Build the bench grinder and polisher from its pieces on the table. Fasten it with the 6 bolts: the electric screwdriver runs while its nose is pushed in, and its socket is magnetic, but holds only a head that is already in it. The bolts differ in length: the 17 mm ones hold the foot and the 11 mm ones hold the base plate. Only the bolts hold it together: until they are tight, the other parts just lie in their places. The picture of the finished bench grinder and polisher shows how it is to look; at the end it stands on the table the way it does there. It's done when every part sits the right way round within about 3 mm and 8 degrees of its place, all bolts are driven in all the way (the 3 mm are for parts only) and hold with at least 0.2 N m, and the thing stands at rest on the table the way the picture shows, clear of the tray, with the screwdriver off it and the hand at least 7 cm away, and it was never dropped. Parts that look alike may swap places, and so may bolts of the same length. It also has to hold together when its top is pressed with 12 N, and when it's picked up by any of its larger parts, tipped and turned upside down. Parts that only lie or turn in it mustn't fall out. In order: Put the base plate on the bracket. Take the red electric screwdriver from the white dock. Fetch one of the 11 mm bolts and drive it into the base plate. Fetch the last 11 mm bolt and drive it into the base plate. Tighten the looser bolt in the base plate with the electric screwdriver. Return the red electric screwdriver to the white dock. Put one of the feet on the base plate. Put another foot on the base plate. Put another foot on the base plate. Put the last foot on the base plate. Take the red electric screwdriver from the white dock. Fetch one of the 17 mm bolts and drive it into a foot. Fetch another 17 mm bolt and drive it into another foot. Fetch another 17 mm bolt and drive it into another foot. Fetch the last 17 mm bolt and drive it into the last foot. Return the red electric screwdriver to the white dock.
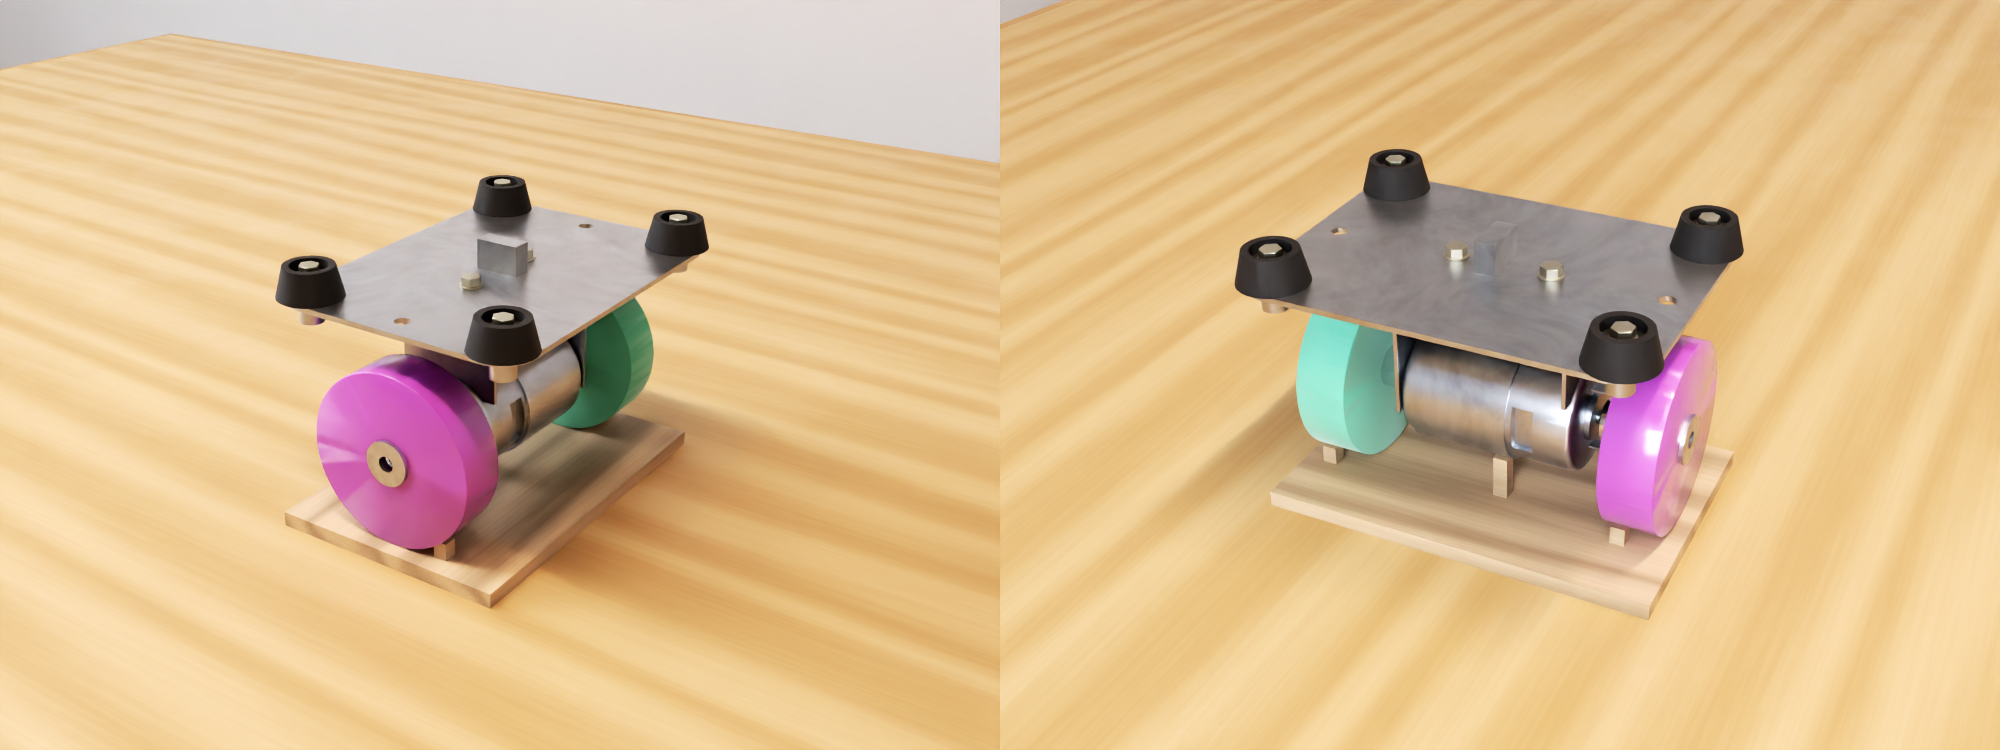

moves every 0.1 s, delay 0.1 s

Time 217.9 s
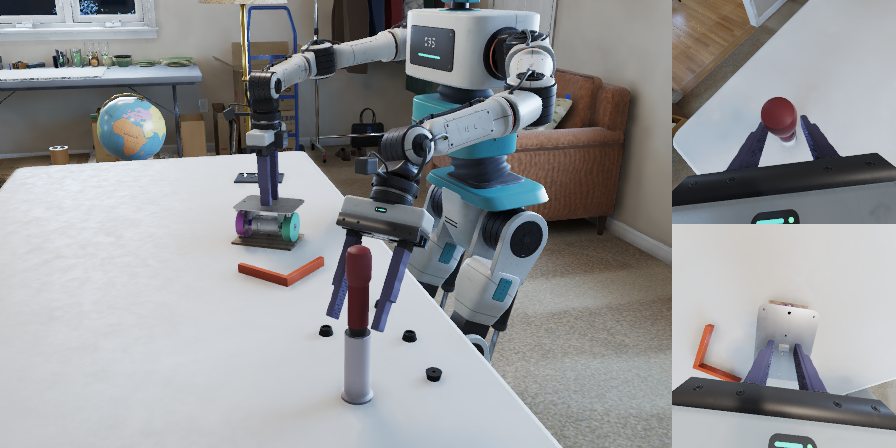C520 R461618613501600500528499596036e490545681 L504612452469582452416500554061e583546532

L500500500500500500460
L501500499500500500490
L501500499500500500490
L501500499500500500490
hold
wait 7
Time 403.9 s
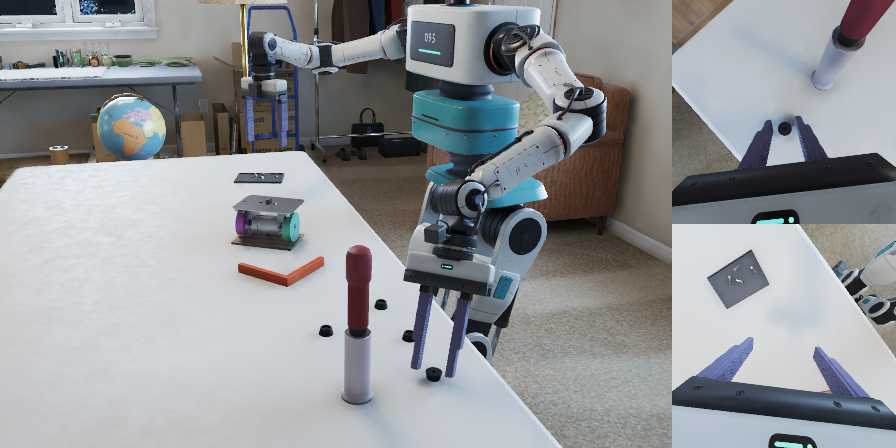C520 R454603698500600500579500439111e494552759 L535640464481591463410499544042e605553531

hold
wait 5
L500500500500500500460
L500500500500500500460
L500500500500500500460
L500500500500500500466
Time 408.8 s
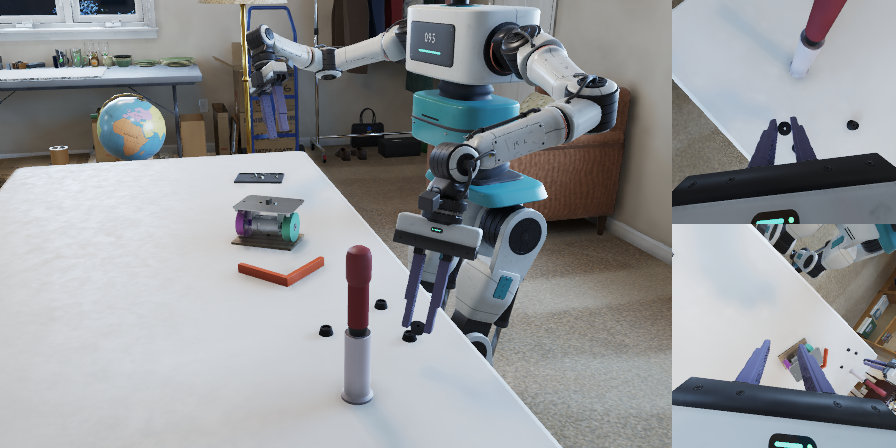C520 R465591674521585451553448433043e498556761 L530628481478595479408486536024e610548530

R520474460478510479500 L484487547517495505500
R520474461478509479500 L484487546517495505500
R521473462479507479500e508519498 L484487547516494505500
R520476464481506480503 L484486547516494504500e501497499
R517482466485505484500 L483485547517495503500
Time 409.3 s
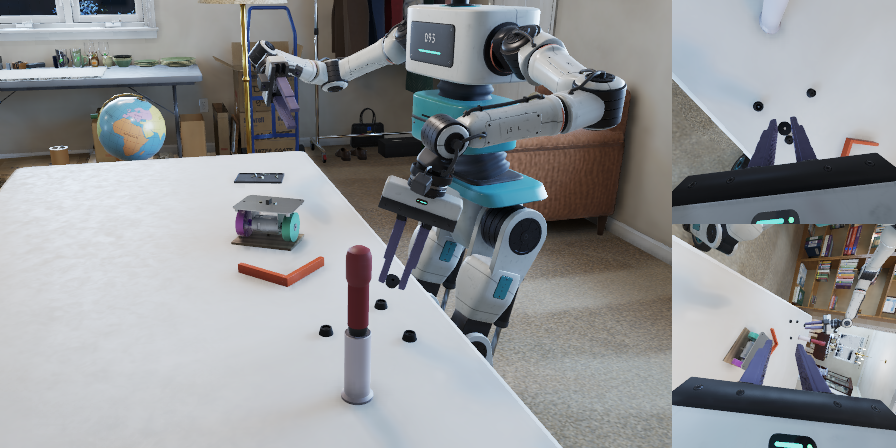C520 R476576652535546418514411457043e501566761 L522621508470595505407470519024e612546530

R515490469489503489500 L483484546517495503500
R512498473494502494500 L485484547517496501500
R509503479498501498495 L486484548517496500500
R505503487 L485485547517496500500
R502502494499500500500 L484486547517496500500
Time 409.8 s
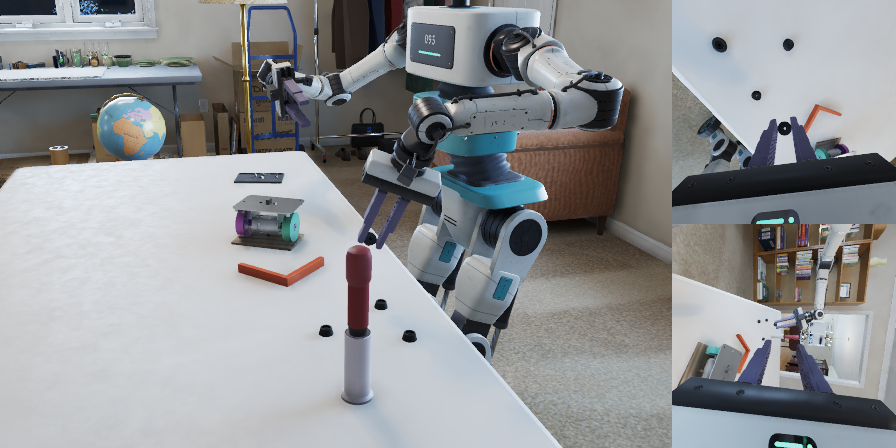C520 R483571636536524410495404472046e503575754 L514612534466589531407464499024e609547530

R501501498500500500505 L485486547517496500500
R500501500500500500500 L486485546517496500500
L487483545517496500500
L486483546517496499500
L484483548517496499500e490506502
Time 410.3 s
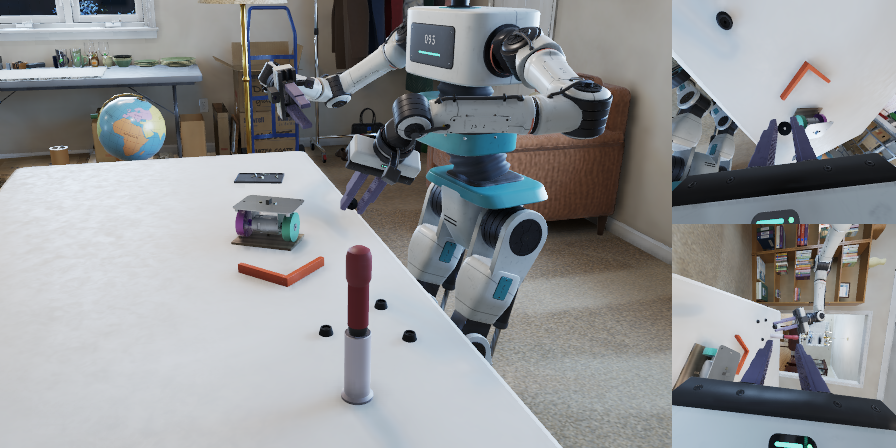C520 R484572635536523410495404473041e503576753 L506603560463575555407469481024e605551530

R500500500 L484483548518497498500
L486483546517498497500
L487483546517499497500
L486482547517499496500
L486482547517500496500
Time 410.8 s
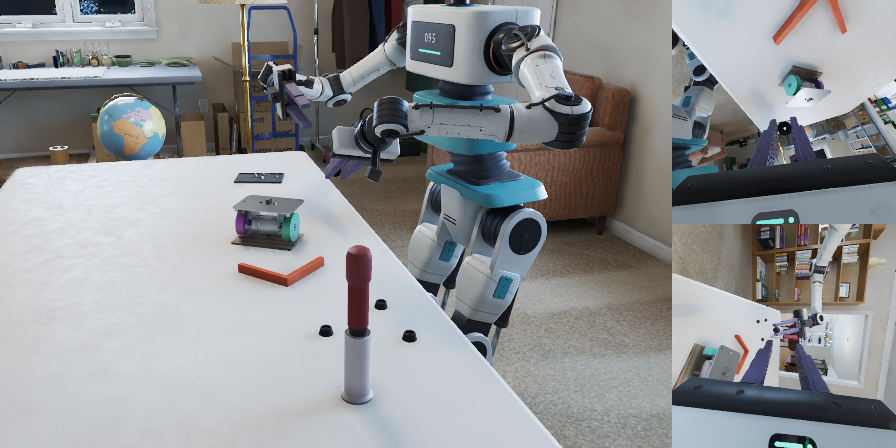C520 R484572634536523410495404473041e503575753 L499594587464556575407483468024e598556532

L486482545517500496500e481513506
L487482544517499496500
L486481544517499496500
L487482542516499496500
L488484537514499496500
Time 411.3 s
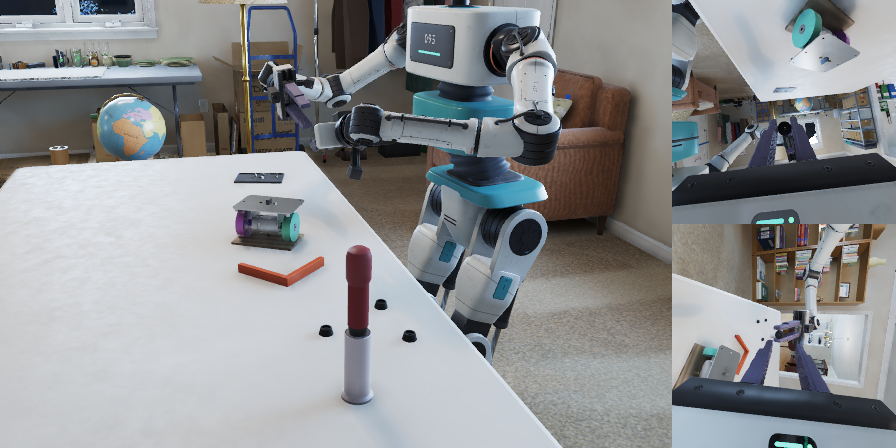C520 R484572634536523410495404473041e503575753 L492584610467535588406500465024e586564537

L491488528511500497500
L495493517507500499500
L497497508504499499500
L499499503
hold
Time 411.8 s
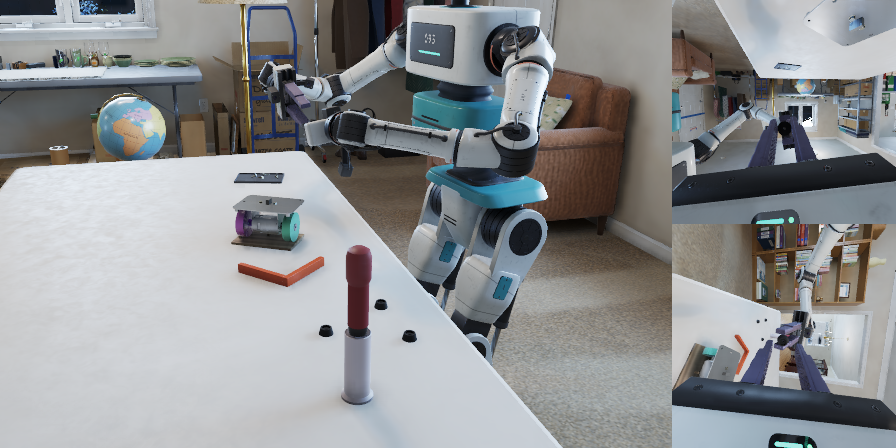C520 R484572635536523410495404473041e503575753 L488578626468518593407514466024e580570542

L500500500
hold
hold
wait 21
R502501496
R504503491
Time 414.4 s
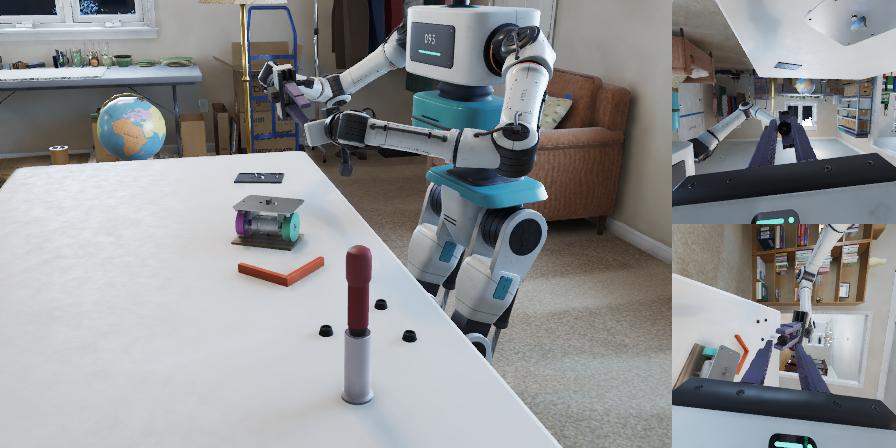C520 R484572635536523410495404473041e503575753 L488578626468518593407514466024e580570542

R506505488
R506505486
R506504488
R504503491
R503502495
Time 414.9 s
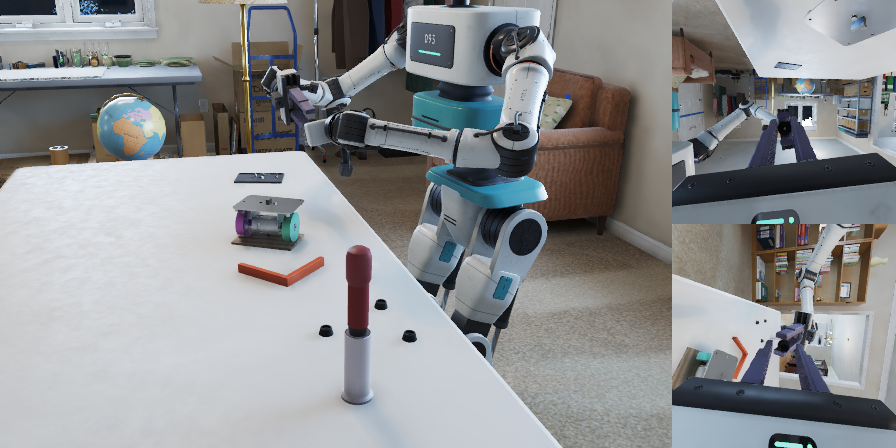C520 R487574628537523410495404473041e502578750 L488578626468518593407514466024e580570542

R501501497
hold
hold
R500500500500500500460
hold
hold
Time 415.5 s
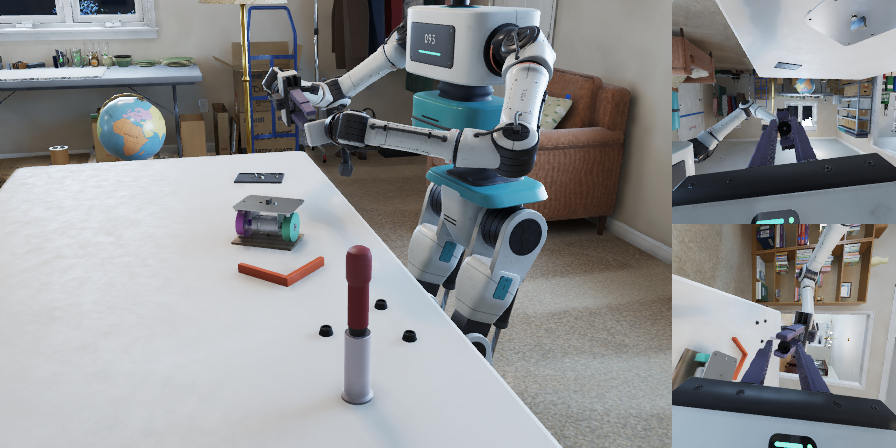C520 R487575627537523410495404473041e502578749 L488578626468518593407514466024e580570542

hold
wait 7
L500499500500500501516
hold
hold
L500500500
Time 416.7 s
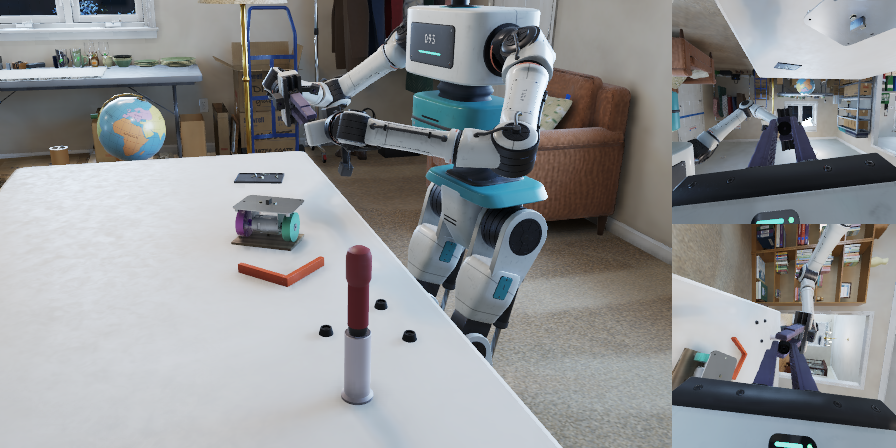C520 R487575627536523410496404473021e502578749 L488578626468518593407513465028e580570542

R500500500
hold
hold
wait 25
R499499504 L501499496
R496497510 L504499488499500500500
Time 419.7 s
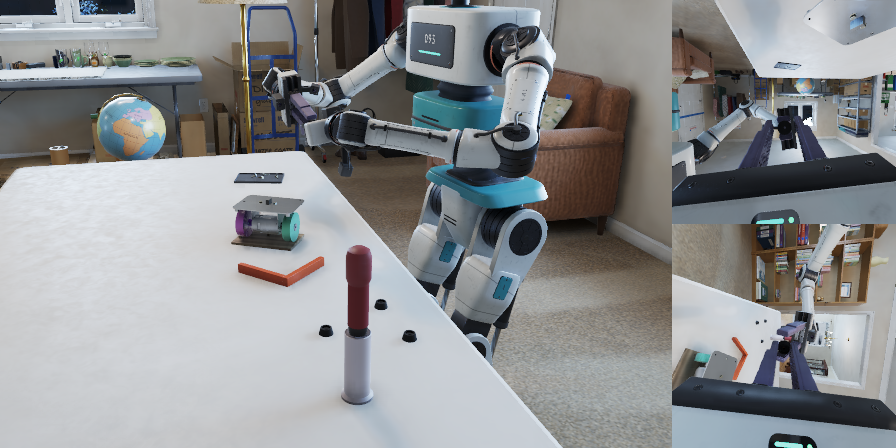C520 R487575627537523410495404473021e502578749 L488578626468518593407513466040e580570542

R492497516501500501500 L506501478496501503500
R488499519504500501500 L506505468491501507500
R485506514509500503500 L505511460486501511500
R481515506515500506500 L505518456480502515500e514485490
R478523498521500509500 L503521452477503518500
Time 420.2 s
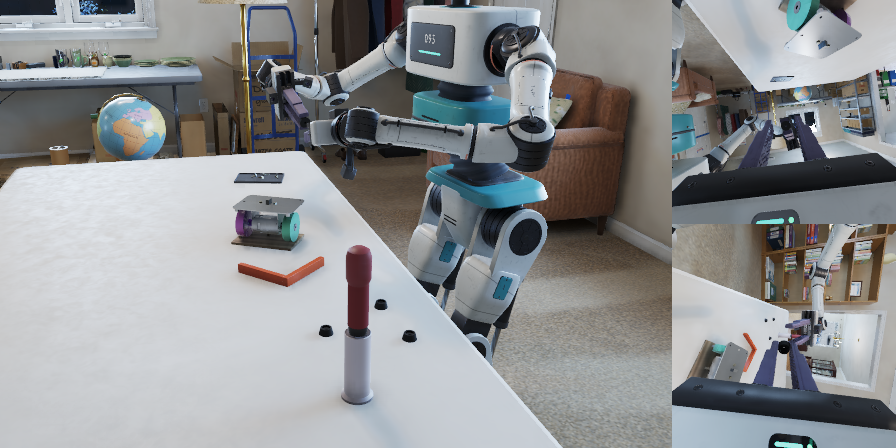C520 R481576635535533413499407464021e501574752 L490581610466529590406495466040e586567538

R476529493526500511500 L501522449475503519500
R474531492528501511500 L501522448474504518504
R472530492528501512500 L502522449474506516500
R472529493529501513500e479471455 L501522451474508515500
R473529493529501512500 L501523451473508514500
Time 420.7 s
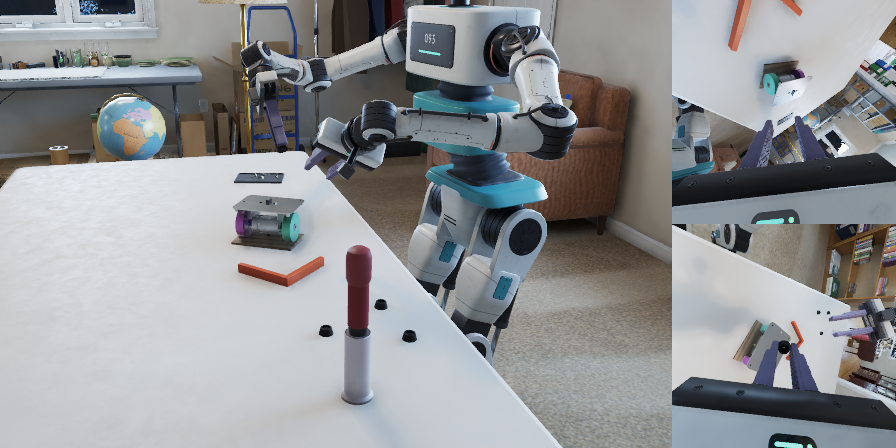C520 R469590631527573437513433427021e488561736 L491592584459552575413453484040e593560534

R473527494528501512500 L502523450473509513497
R473526495528501513500 L503524448472511512500e506491497
R475525495525501512500 L503524448472512510500
R478525495521500510500 L503522448473513508500
R484523497515500507500 L503522450473514507500
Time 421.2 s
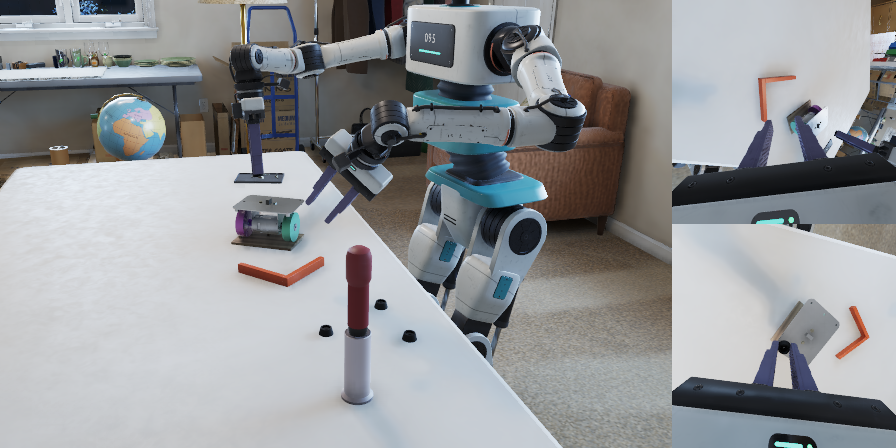C520 R454605628508598484520483404021e483548706 L491605556455574550429436530041e596556532

R492520498508500505500 L501522450472514506500
R498516499503500502500 L502522448472514505500
R500511499 L503521448472515503500
L504521448473516500500
R501502500 L503520448473517499500
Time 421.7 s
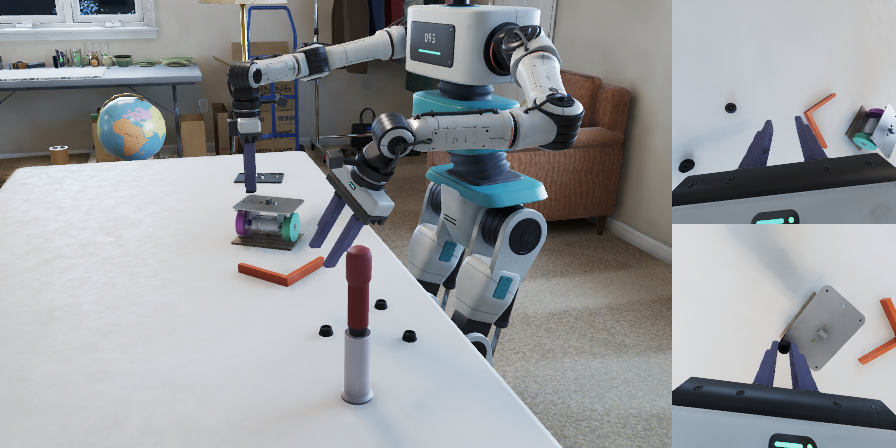C520 R450615627501600500521500402021e486548693 L492619524456588517454461580041e595556532

L502520452475516499500e493499500
L501520459478513498500
L501519469483509499500
L500518483490505500500
L500516493496502500500
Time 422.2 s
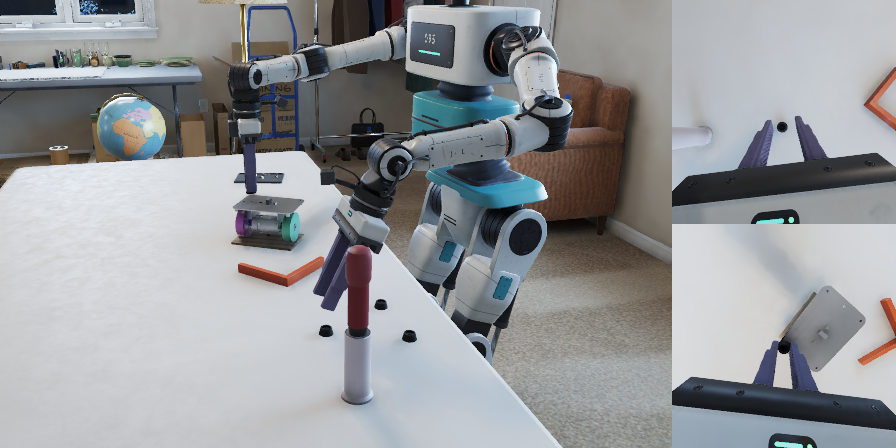C520 R450615627501600500521499402021e486548694 L493628502459591494475496597041e591557533

L500510499
L501505500499500500500
hold
L500500500
hold
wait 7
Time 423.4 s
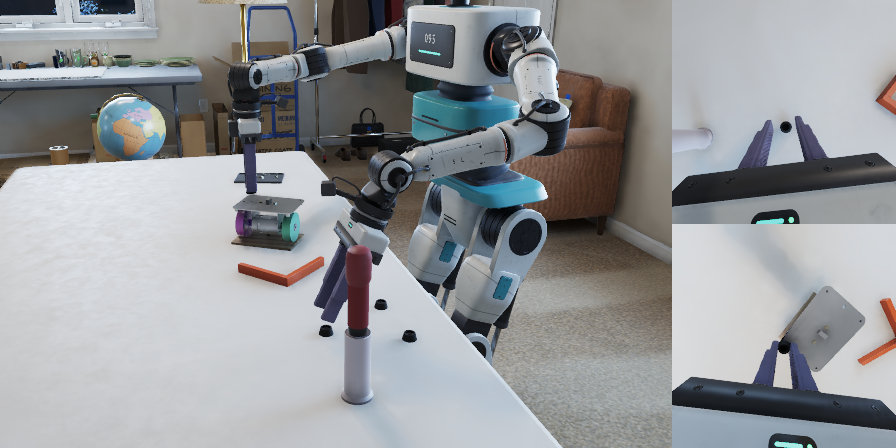C520 R450615627501600500521499402021e486548694 L493633501459591491477500597041e590559534

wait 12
R500502500
R500504500
R500506500
R501505499
R501503499
R500502500
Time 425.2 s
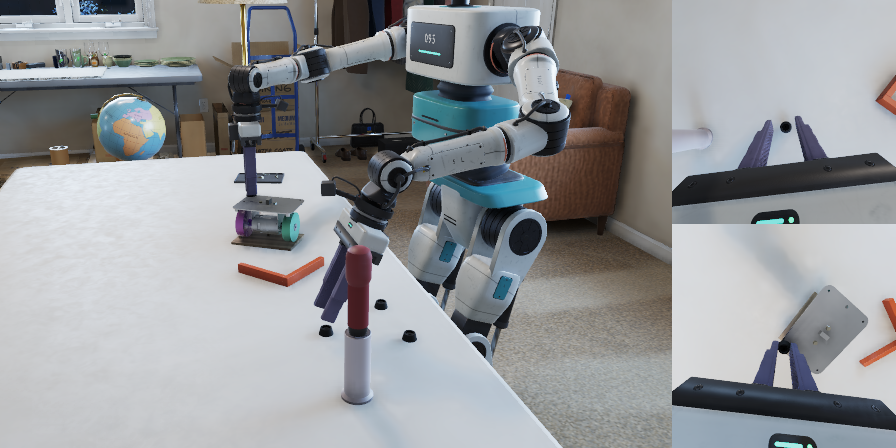C520 R450617627501600500521499402021e486549693 L493633501459591491477500597041e590559534

hold
R499501500500500500515
R499501500500500500513
hold
hold
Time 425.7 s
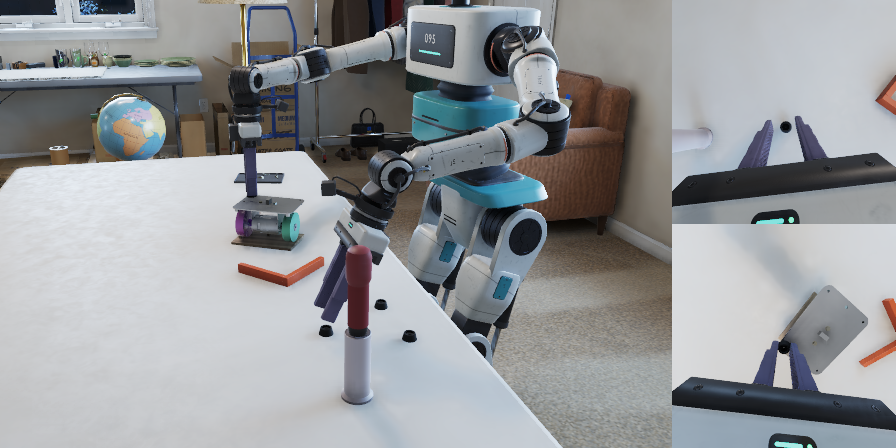C520 R450618627501600500521499402021e486549693 L493633501459591491477500597041e590559534

hold
hold
hold
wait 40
L500501500
L500505501
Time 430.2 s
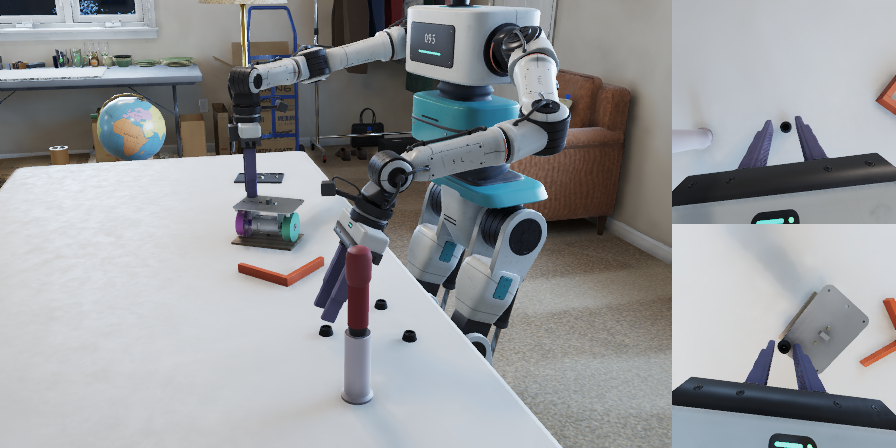C520 R450618627501600500521499402034e486549693 L493633501459591491477500597041e590559534

L499510501
L499513501
L499514501
L499512500
L500509500
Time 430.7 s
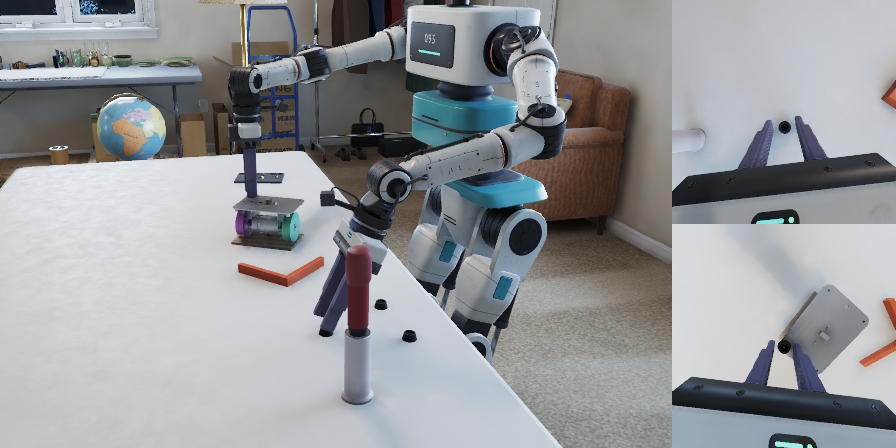C520 R450618627501600500521499402034e486549693 L493638501459591491477500597041e589561535

L500506500
L500503500
L500501500
hold
hold
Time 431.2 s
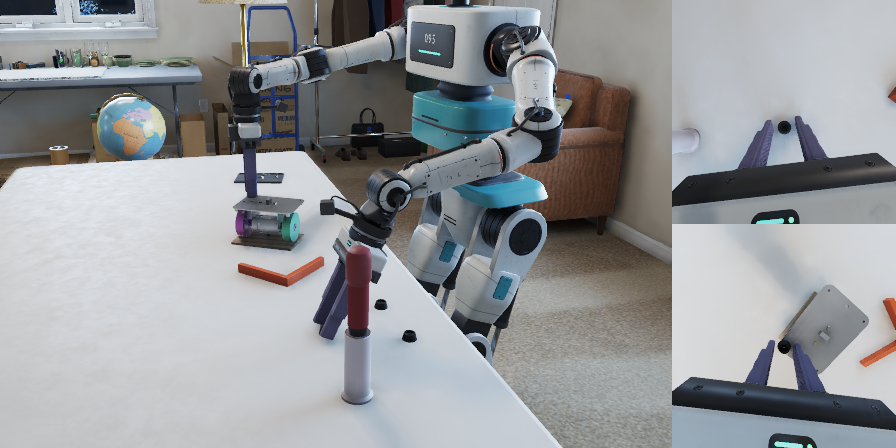C520 R450618627501600500521499402034e486549693 L492641501459591491477500597041e588562536

hold
hold
hold
L500500500500500500460
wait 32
R500499500 L500499500
R500493501 L500492501
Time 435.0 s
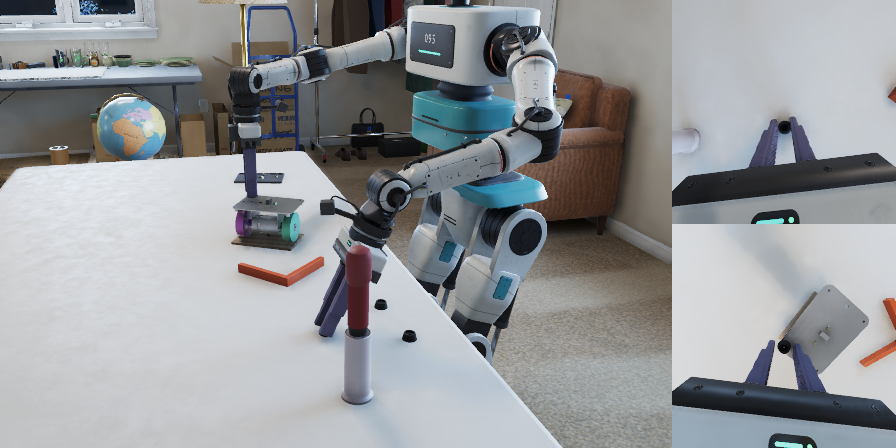C520 R450618627501600500521499402034e486549693 L492641501459591491477500597022e588562535

R500486504500501500497 L498485504
R499485513500503500507 L494481511500502500500
R499489524500506500490e491495527 L489480520500504500500
R498498536500509500500 L484484532501506499500
R497505546500511499500 L479487541501507499500
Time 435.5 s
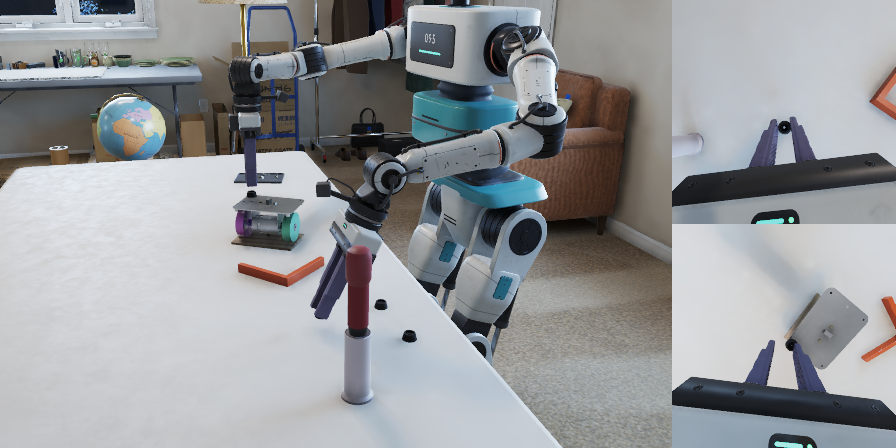C520 R450612633500600499516499401034e484547700 L490634506459591492480500598023e589559534

R497509550500511499500 L477489545500508500500
R497508551500512499490 L476489546500508500500
R497508551501512499500 L476489546500508500500e482500504
R496508551501512499497e505501544 L475488545500509500500
R495509550500512500500 L476489544501509500500
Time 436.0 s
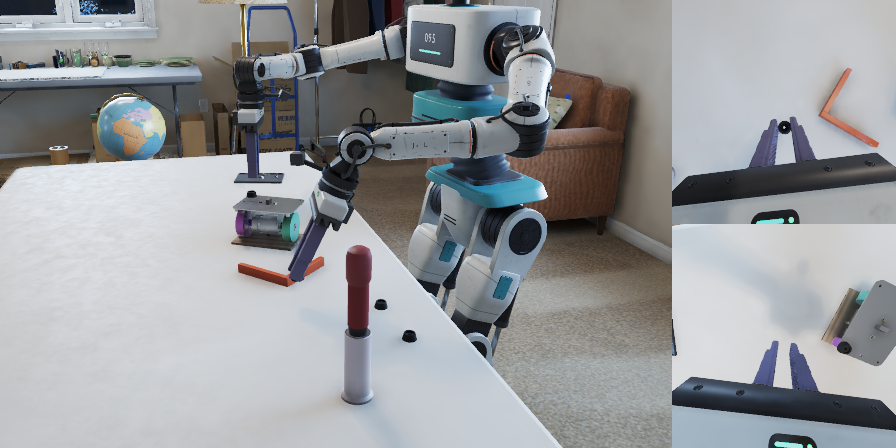C520 R448616660500600499494499400021e483552727 L478627531458591498494500600022e581560536

R495509549500512500500 L476489545501508500500
R496510549501512499500 L477490546500508500500
R497511549501512499497 L478490545500508501500
R497511549500512500500 L478489545500508501500
R496510550500512500500 L478489546500508500500
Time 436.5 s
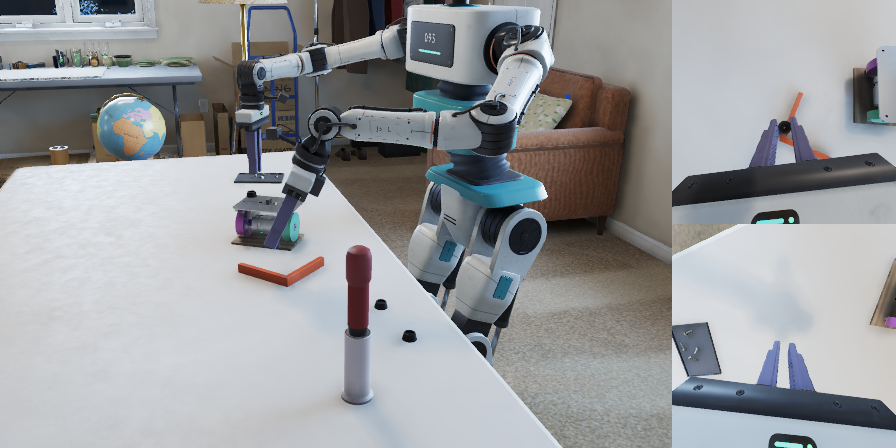C520 R446620684500600500473500404015e489552749 L466622553459591504509499600022e568560542

R496509551500512500500e516493531 L477488546500508500500
R495509551500512500500 L477489546500508500500
R495508551500512500500 L477490546500508500500
R495509550500512499497 L478491546500508500500e471493522
R496509550501512500500 L477489546500508501500
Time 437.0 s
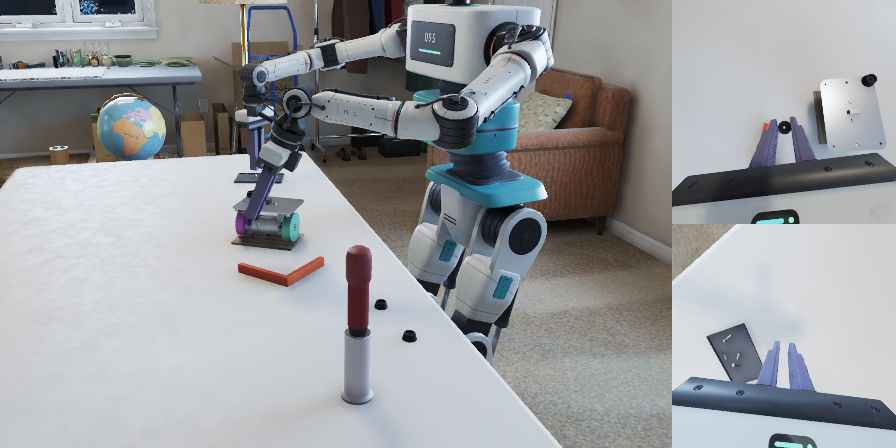C520 R444626712500600499452499413015e500550767 L454615579460591511524499597022e553560553

R497509549501512500500 L477489544500508501500
R497511544500511500500 L480492540500507500500
R497514538500509500500 L484498533500506500500
R498515525500505500500 L490506521
R499515512500502500500 L494511510500501501500
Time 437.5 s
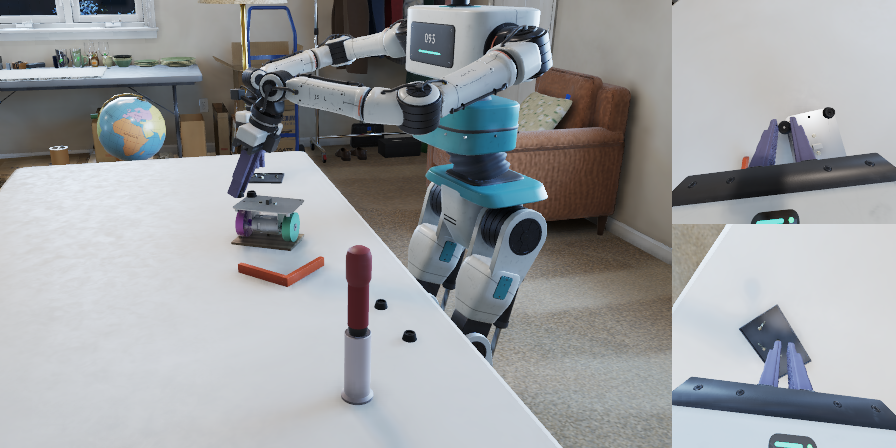C520 R443632740500600499432500426012e508548776 L442611605462591517539499592022e539556568

R500511504501501500500 L498510503
R500507501 L499507500
R499503500
hold
hold
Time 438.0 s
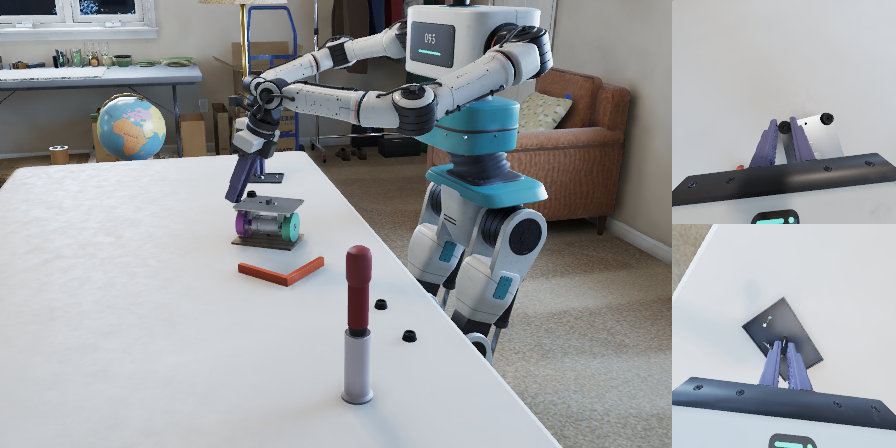C520 R442638744501600500431500428012e508549775 L441615608462591517540500592022e538558571

hold
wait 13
L500501500
L500503500
L500505500
L501506500
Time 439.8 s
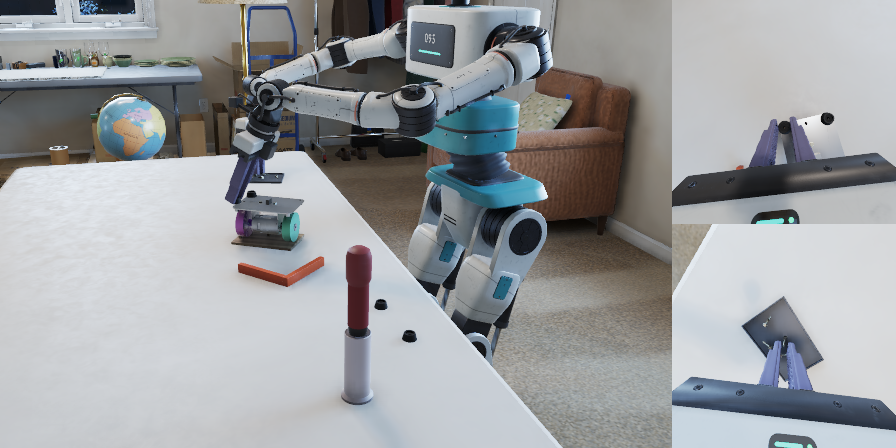C520 R442638744500600500431500428012e508549775 L441616608462591517540500592022e538558571

L501506500
L500505499
L500504499
hold
hold
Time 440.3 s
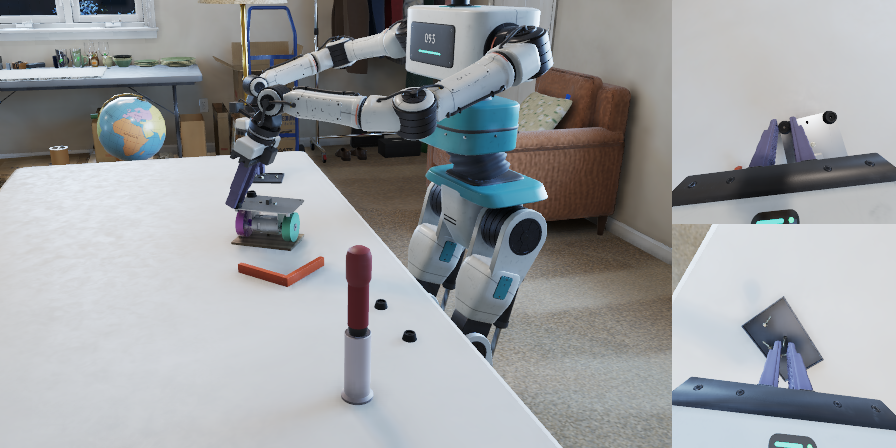C520 R442638744500600500431500428012e508549775 L441618607461591517540500592022e539559571

hold
L500501501501501499514
L500501501501501499511
L500501501500500500500
hold
L500501500
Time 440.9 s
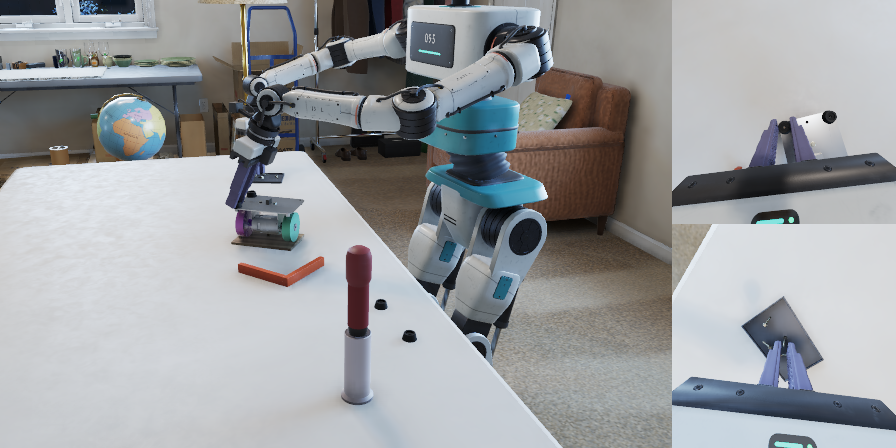C520 R442638744500600500431500428012e508549775 L441618607462591518540499591028e538559571

hold
hold
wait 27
L500494499
L502487498500500500504
L507485492500499499500
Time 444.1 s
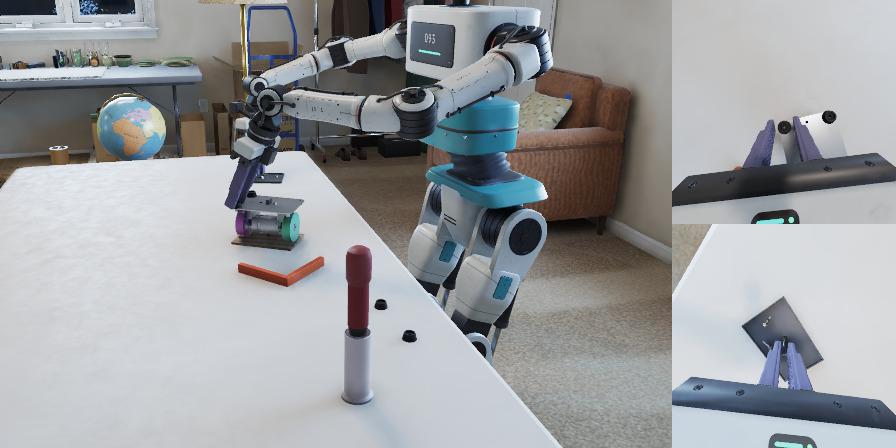C520 R442638744500600500431500428012e508549775 L441618607462591517540499591033e538559571

L514487484499498498500
L522494474499498497500e515495476
L529501465500497496505
L533505460500497495500
L533507460499497495497
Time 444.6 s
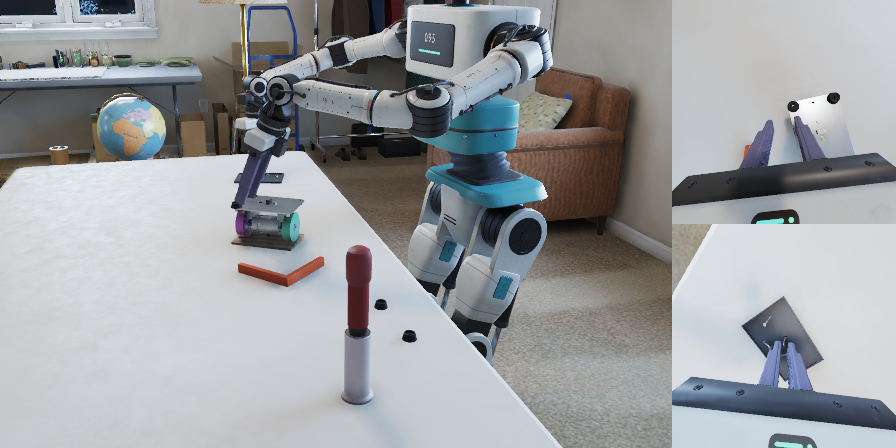C520 R442638744500600500431500428012e508549775 L449613598464592515538499593038e545557560

L532506460499497495500
L533506461499496495500
L534505461499496495503
L534505461499497495500
L534506460499497495500e527494481
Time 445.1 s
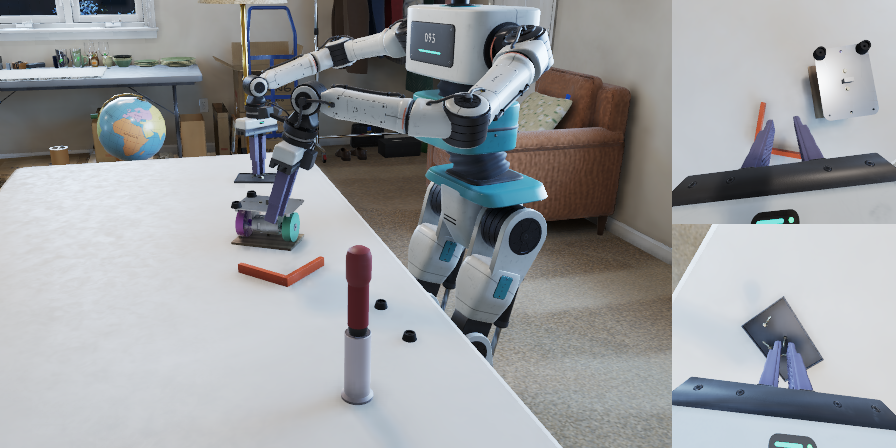C520 R442638744500600500431500428012e508549775 L468616573472595511530498595035e560558546

L533507459499496495503
L533507459499496495500
L534507460500497494500
L533507459499497495500
L532508459499496495500
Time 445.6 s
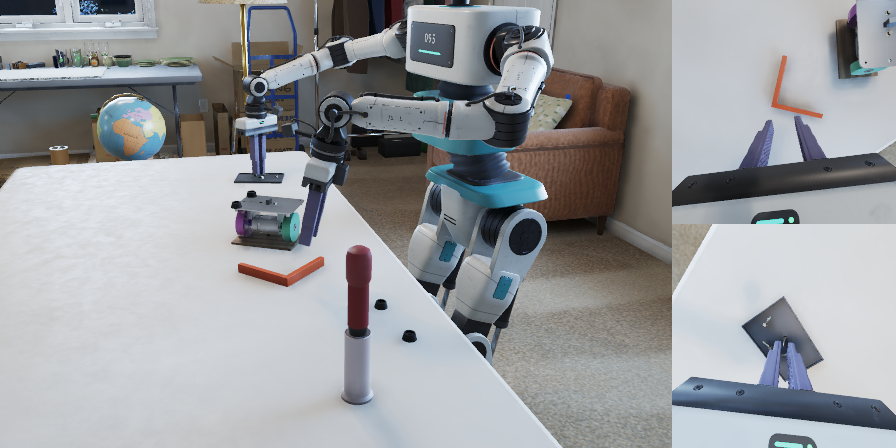C520 R442638744500600500431500428012e508549775 L485619553479597508524497597039e576556537

L533508460499496495500
L533506460499496495500
L533505461499496495500
L533506462499497495505
L533507461498497495500e517492495
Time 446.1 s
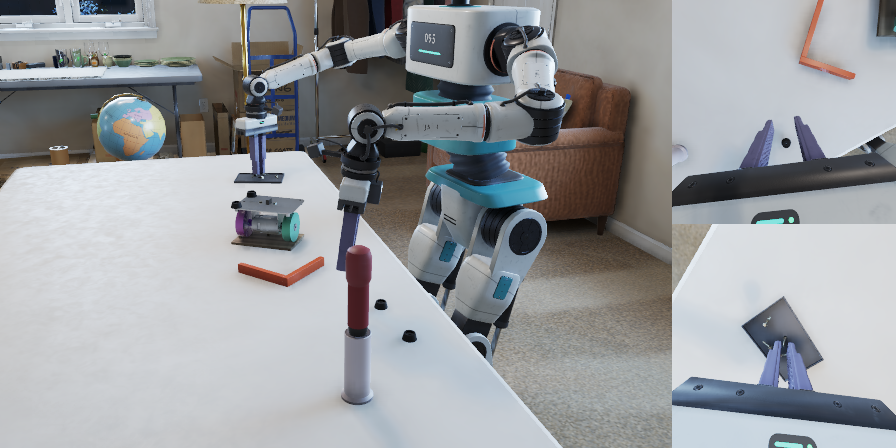C520 R442638744500600500431500428012e508549775 L503623530487599505517497599038e588554533

Re500496501 L533506460498496496503
L533505460499496496500
L534505461499496495500
L531508465499497495500
L525510470499498496500
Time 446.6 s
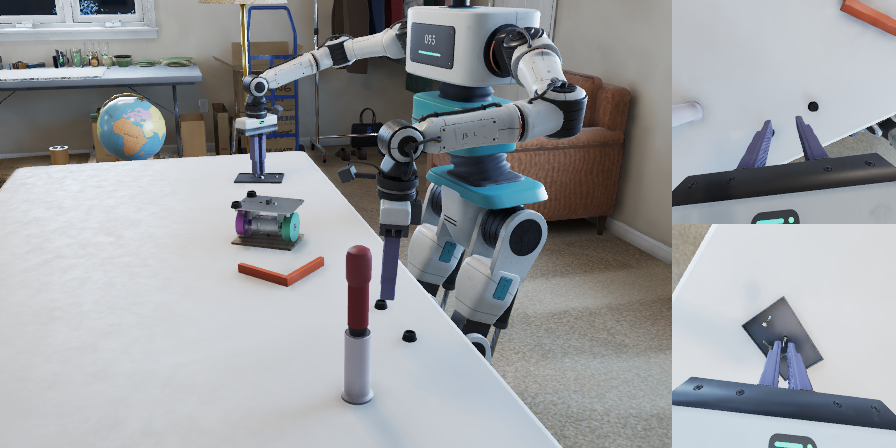C520 R442638744500600500431500428012e507548775 L521626507496600503510498599043e596550531

L517513479499498498500
L508515489499499499500
L503513497
L500508500
L499503500
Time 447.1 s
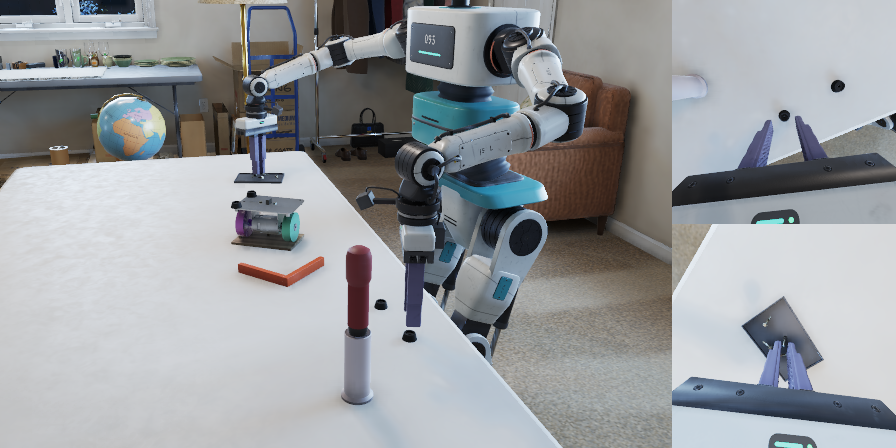C520 R442638744500600500431500428012e507548775 L531634496500600502507498600041e596552531

hold
hold
L500500501
hold
hold
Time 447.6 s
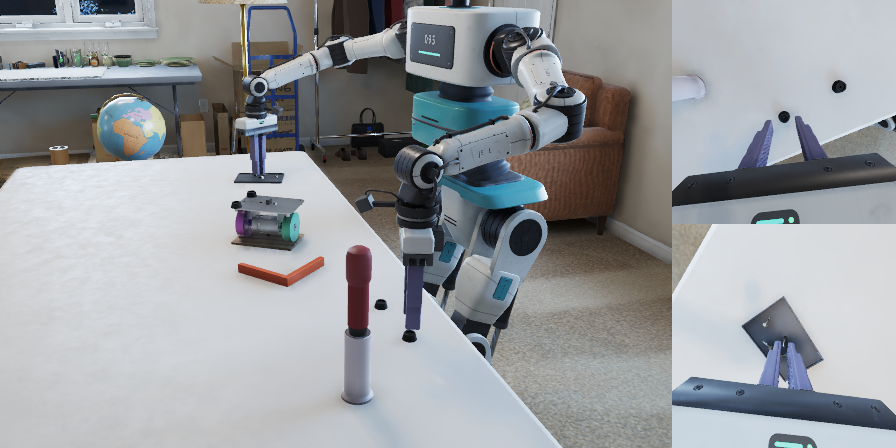C520 R442638744500600500431500428012e507548775 L531635496500600501507499600041e596553531

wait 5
L500502500
L499506500
L499510500
L499513501
L499513501
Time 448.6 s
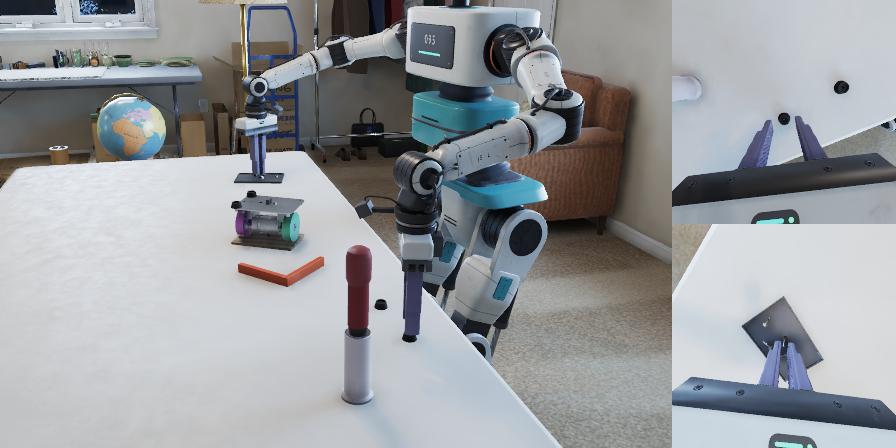C520 R442638744500600500431500428012e507548775 L530638496500600501507499600041e595554531

L500511500
L500509500
L499505500
L500502500
hold
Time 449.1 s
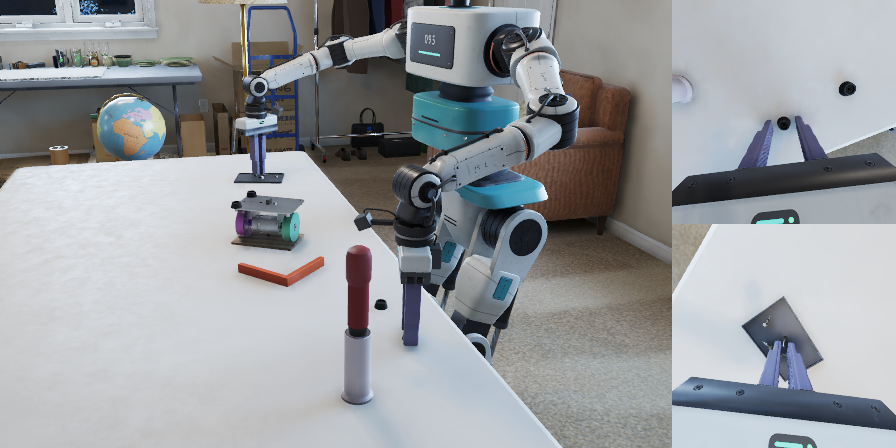C520 R442638744500600500431500428012e507548775 L530642496501600501507499600041e594556532

hold
L500500500
hold
hold
L500500500500500500460
L500500500500500500460
L500500500500500500460
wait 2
L500500500500499500473
hold
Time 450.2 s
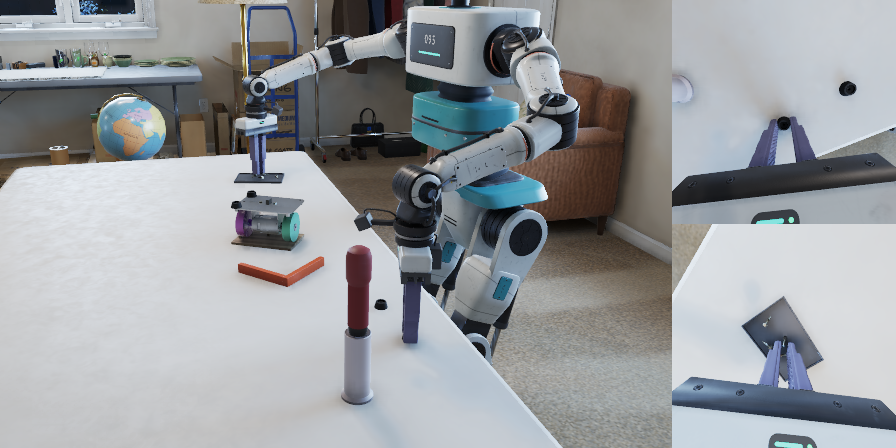C520 R442638744500600500431500428012e507548775 L530642496500600501507499600023e594556532

hold
hold
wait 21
L499495501
L499487502
L495482508500499500500
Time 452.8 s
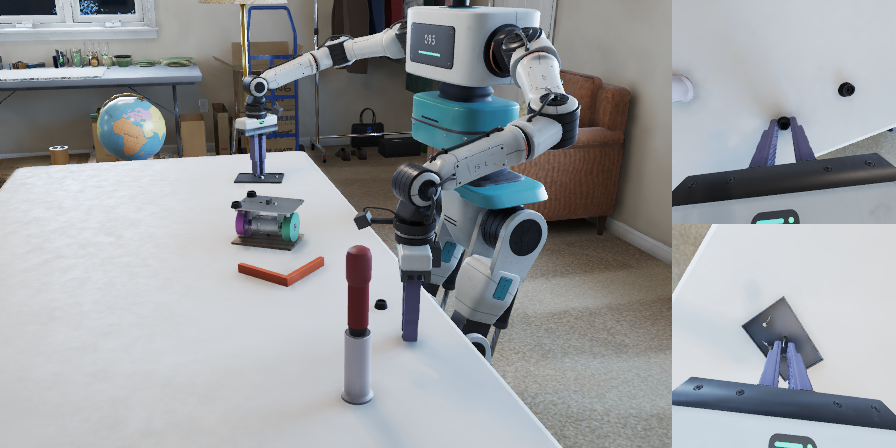C520 R442638744500600500431500428012e507548775 L530642496500600501506499600022e594556532

L489481518500497500500
L483483528500495500500e498493499
L478486536500494500500
L475488542501493500500
L475490544501492500500
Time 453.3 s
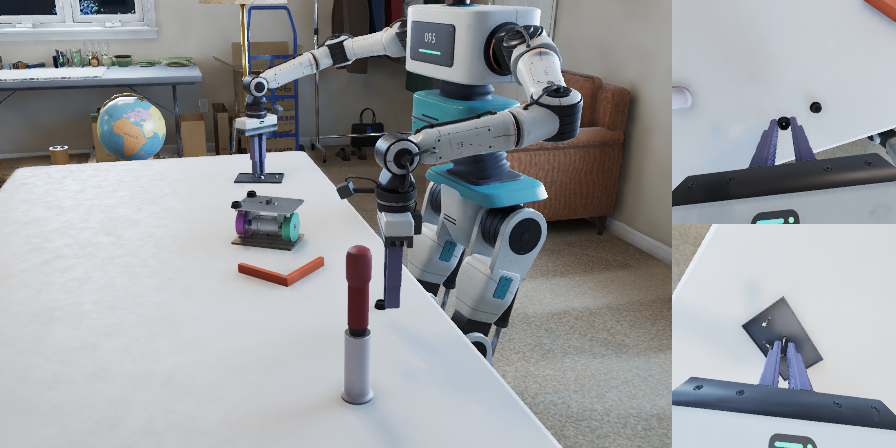C520 R442638744500600500431500428012e507548775 L522632511500600500498500600023e594552532

L475489544501493500500
L475489544501493500500
L474488544500492499500
L474488543500492500500e474501506
L474489543501493500500
